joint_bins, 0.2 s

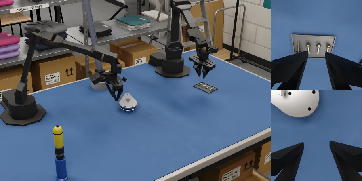R joints 53 19 87 4 74 -27, 313 -108 102, -5 3 -100, 98 -19 -6, 40. L joints 15 0 118 -12 73 -62, 346 432 91, -12 24 -96, -98 -15 9, 26. Camera 1790 -1032 1016, -73 52 -45, 58 82 1

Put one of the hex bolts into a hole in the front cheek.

108 114 145 133 126 81 156 135 142 128 107 126 155 104
